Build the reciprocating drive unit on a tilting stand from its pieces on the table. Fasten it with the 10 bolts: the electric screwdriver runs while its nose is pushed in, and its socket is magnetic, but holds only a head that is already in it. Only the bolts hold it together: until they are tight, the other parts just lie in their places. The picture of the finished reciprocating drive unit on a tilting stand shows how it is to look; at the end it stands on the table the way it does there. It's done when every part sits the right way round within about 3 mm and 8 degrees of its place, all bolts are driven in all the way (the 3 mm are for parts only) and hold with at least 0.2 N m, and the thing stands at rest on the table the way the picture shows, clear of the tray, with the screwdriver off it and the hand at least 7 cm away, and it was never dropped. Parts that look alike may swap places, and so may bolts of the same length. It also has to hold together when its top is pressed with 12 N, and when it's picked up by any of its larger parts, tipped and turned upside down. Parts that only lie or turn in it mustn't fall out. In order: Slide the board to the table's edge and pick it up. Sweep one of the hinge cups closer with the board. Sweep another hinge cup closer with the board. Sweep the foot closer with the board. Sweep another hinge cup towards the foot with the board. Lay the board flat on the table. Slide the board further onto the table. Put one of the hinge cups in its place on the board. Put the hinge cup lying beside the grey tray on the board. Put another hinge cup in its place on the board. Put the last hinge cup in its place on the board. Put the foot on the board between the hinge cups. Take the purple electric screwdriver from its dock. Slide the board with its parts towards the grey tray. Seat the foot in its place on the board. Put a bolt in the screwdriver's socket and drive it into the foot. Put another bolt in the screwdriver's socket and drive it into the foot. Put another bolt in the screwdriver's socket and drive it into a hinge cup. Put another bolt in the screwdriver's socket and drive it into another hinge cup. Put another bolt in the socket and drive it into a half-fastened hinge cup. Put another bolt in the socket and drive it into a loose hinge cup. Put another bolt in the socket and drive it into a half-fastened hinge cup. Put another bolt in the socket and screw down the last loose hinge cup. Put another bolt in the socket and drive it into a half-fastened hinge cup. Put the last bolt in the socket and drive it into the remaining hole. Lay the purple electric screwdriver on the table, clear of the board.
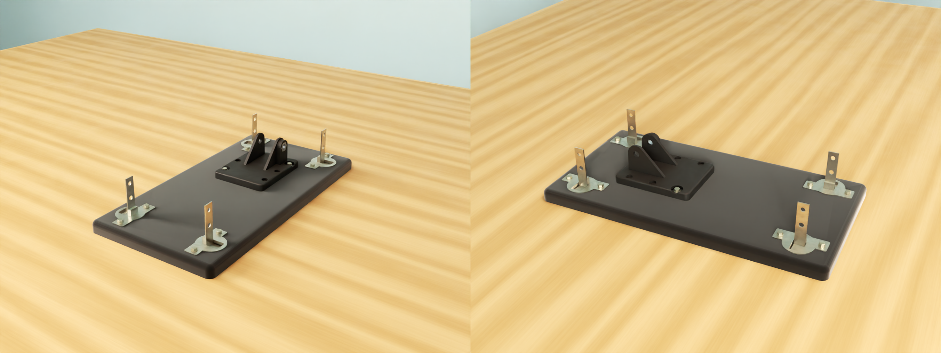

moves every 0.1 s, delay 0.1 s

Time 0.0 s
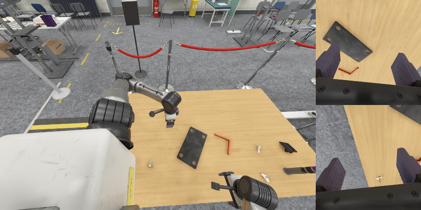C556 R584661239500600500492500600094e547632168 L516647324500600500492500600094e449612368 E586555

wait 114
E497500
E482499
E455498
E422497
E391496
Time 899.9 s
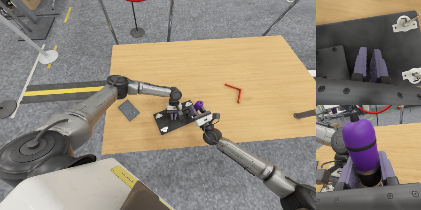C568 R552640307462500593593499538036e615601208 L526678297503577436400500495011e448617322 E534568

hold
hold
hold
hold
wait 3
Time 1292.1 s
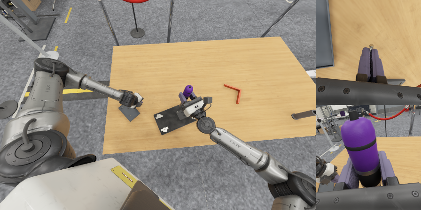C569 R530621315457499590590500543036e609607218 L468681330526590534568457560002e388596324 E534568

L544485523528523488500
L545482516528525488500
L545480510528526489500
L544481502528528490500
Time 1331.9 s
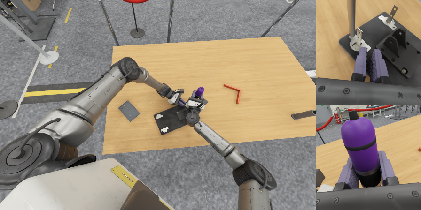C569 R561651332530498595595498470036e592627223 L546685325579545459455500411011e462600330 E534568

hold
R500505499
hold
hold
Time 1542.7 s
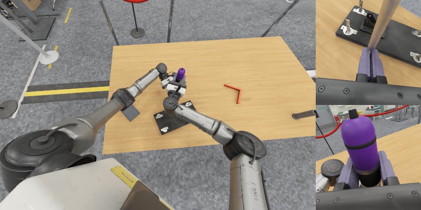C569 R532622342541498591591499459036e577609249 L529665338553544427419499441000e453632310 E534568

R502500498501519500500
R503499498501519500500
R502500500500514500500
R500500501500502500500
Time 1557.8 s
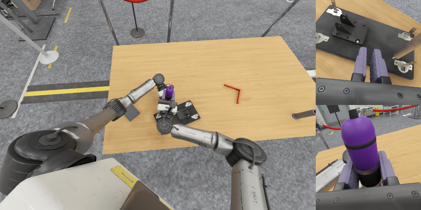C569 R514627317513497599599500487036e583614242 L523670317548546426416499445011e440644299 E534568

R482513478500489500500 L500519489
R486516485500492500500e501504495 L499521495
R492518492500495500500 L499519499
R498520497 L500514501
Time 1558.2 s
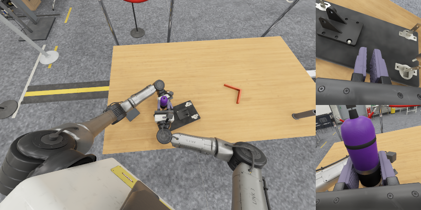C569 R507633308498497600600500502036e585616238 L523678312547546425416499446011e439647295 E534568

R500519500 L500510501
R500516501 L500506501
R499513501 L500504500
R499509500
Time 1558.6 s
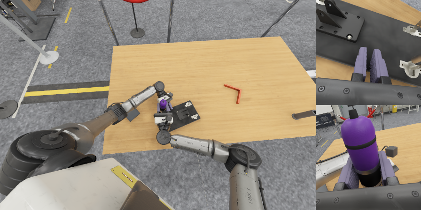C569 R505645309496497600600500504036e582624238 L521685314548546425416500446011e438650295 E534568

R500504499 L499505498
R500501499
hold
hold
hold
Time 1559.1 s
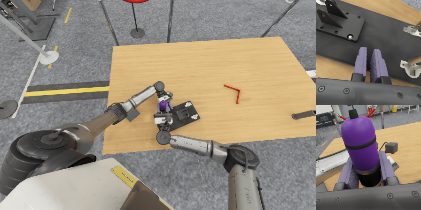C569 R504646309496497600600500504036e581625238 L521685314548546425416500446011e438650295 E534568

hold
hold
hold
hold
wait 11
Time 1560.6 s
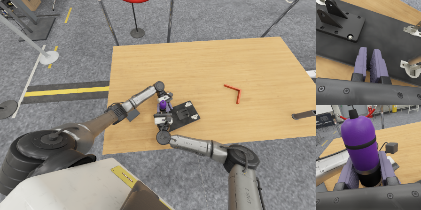C569 R504646309496497600600500504036e581625238 L521685314548546425416500446011e438650295 E534568

hold
hold
hold
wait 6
R500502500
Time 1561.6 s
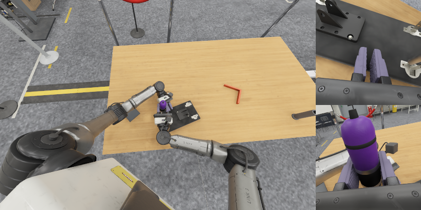C569 R504646309496497600600500504036e581625238 L521685314548546425416500446011e438650295 E534568

R501504500
R501504499
R501503499
R500502499
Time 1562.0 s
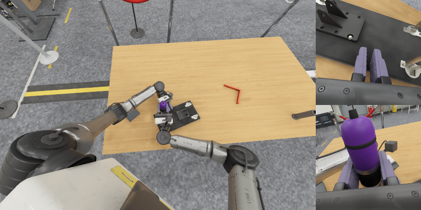C569 R505648309496497600600500504036e581625237 L521685314548546425416500446011e438650295 E534568

R500502499
R500502499
R500502500
R500500499 L500500499500500500500
hold
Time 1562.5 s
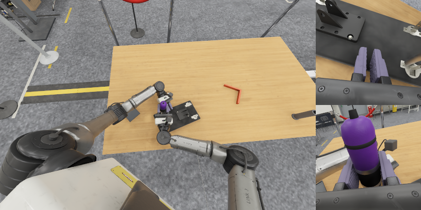C569 R505648309496497600600500504036e581626237 L521685314548546425416500446011e438650295 E534568

hold
hold
hold
hold
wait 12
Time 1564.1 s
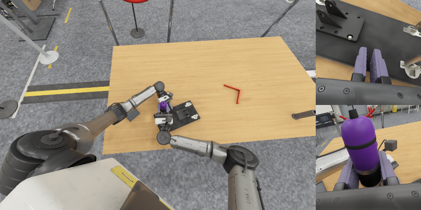C569 R507645307497497600600500503036e583622235 L523682312548546425416500446011e440647295 E534568

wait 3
R499500500
hold
R499500501
hold
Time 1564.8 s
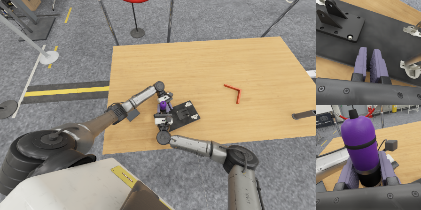C569 R507645307497497600600499503036e582622235 L523682312548546425416500446011e440647295 E534568

hold
hold
hold
hold
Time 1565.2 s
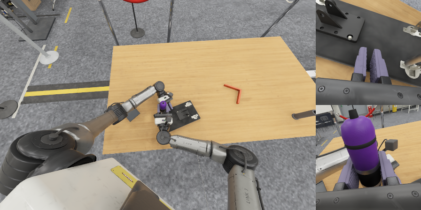C569 R507645308497497600600500503036e582622235 L523682312548546425416500446011e440647295 E534568

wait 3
R500500500
R500501500
R499502501
hold
R499501500
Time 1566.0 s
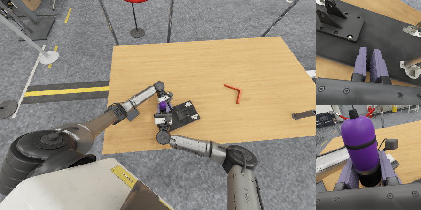C569 R507646308497497600600499503036e582623235 L523682312548546425416500446011e440647295 E534568

R500500500
hold
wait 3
R499501500
R499504500
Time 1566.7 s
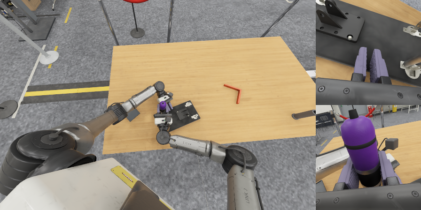C569 R507646308497497600600499503036e582623235 L523682312548546425416500446011e440647295 E534568

R500505500
R500505500
hold
hold
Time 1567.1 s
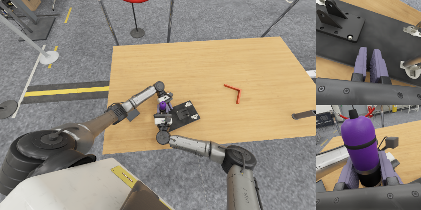C569 R504651309496497600600499504036e580627237 L521685314548546425416500446011e438650295 E534568

R500504500
hold
hold
hold
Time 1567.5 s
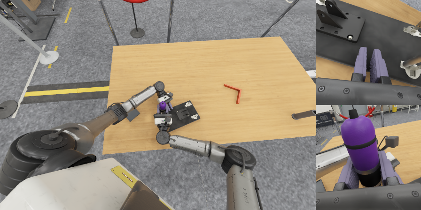C569 R504651309496497600600499504036e580627237 L521685314548546425416500446011e438650295 E534568

hold
R500504500
hold
hold
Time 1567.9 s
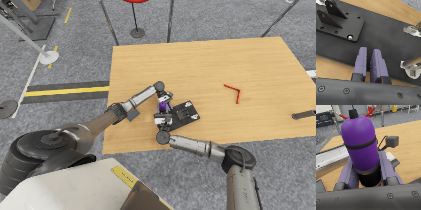C569 R507648308497497600600499503036e581624235 L523682312548546425416500446011e440647295 E534568

hold
hold
hold
R500504499
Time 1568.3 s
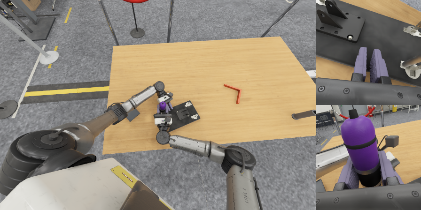C569 R507648308497497600600499503036e581624235 L523682312548546425416500446011e440647295 E534568

hold
R500504500500500501500
hold
hold
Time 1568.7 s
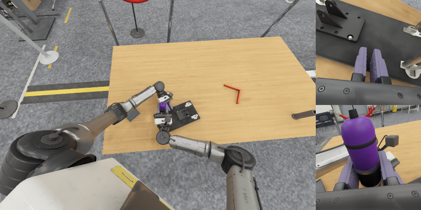C569 R507648308497497600600499503036e581624235 L523682312548546425416500446011e440647295 E534568

hold
hold
R500504500
hold
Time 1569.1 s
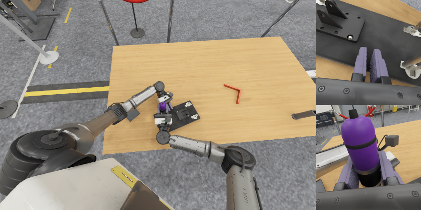C569 R507648308497497600600499503036e581624235 L523682312548546425416500446011e440647295 E534568

hold
hold
hold
R500504499
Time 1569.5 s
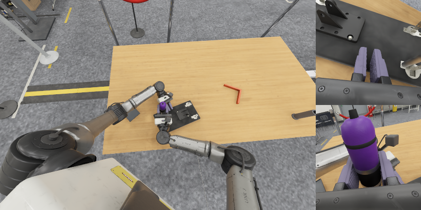C569 R507648308497497600600499503036e581624235 L523682312548546425416500446011e440647295 E534568

hold
hold
hold
hold
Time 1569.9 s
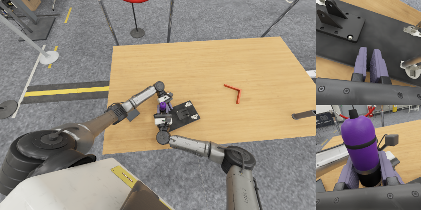C569 R507649308497497600600499503036e581624234 L523682312548546425416500446011e440647295 E534568

hold
R499504500
hold
hold
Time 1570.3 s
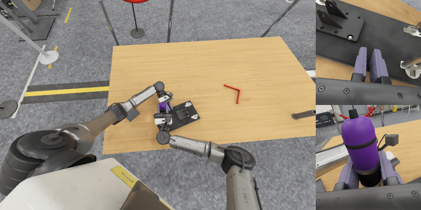C569 R507649308497497600600499503036e581624234 L523682312548546425416500446011e440647295 E534568

R500504499
hold
hold
hold
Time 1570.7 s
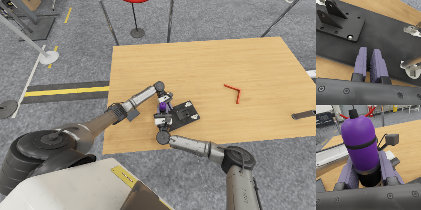C569 R507649308496497600600499504036e581624234 L523682312548546425416500446011e440647295 E534568

hold
hold
hold
hold
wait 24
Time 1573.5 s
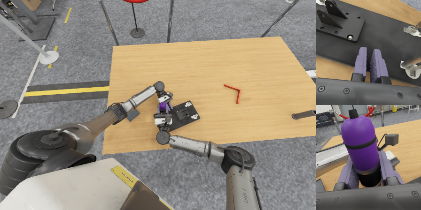C569 R507649308497497600600499503036e581624234 L523682312548546425416500446011e440647295 E534568

hold
L499501500
L499503500
hold
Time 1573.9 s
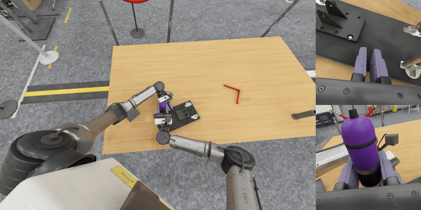C569 R505652309496497600600499504036e580628236 L521685314548545425416500446011e438650295 E534568

L499504499
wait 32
R499503499
R499502499
R499501499
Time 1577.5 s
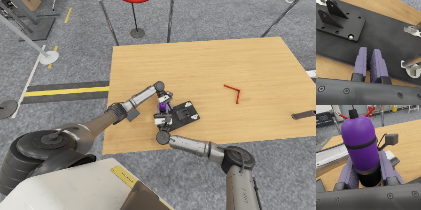C569 R504652309496497600600499504036e580628236 L521685314549545425416500446011e439650295 E534568

R500499499
R500498499
R500497500
R499493500
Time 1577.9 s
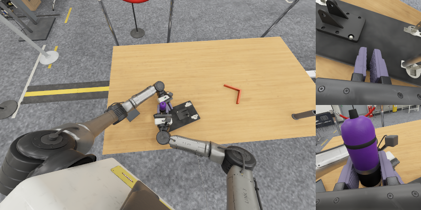C569 R507648308497497600600500503036e581624234 L523682313548545425416500446011e441647295 E534568

R499487500
R500481499
R502476498
R505471499500499500500e512484504 L499500498
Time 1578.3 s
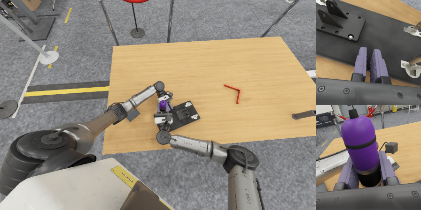C569 R507642308497497600600500503036e583622235 L523682313548545425416500446011e441647295 E534568

R509468500 L499496498
R519467498501497500500 L500488500
R528469497501496500500 L499480502
R537471498500495500500e537466484 L494478501501500503500
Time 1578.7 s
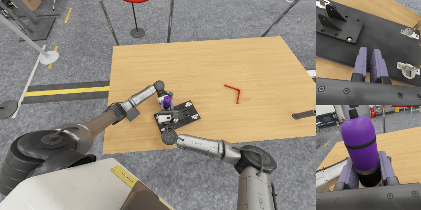C569 R513628307494497600600500506036e590614235 L523678313548546425416500446011e440647295 E534568

R539472497500494500500 L486479501503499508500
R540473501500493500500 L474486503505498514500
R538474506500492500500 L462493504507497520500
R533477515501491500500 L453500505509496524500
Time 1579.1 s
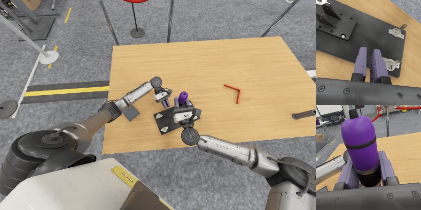C569 R531615307482497598598500518036e609596223 L512670313539560430419487443011e428645298 E534568

R526483524501490500500e514474489 L448504507511496527500
R514490534500490500500 L445505508513494527500e459482511
R503496540500490500500 L445504509514493526500e456476514
R490503542500491500500 L444504508515492526500
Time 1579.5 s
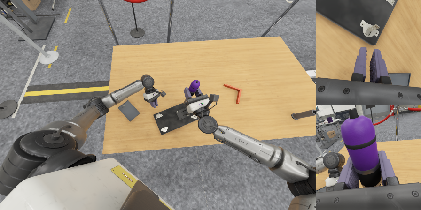C569 R536614319469497595595500531036e611592224 L490675317520581445431471433011e412643302 E534568

R482509541500493500500 L445503507516491525500
R479512537500494500500 L446503506517491523500
R479513532500495500500 L446502507518491522500
R483510525500497500500 L446501508519490521500
